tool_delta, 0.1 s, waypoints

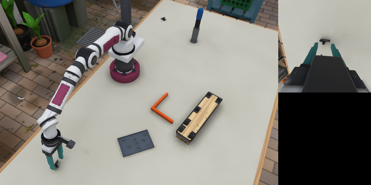R -338 964 410, -9 98 -19, 37 21 91, 46. Camera 1764, 0 78 63, 100 -1 0

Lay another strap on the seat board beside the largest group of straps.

R500500501500500500500
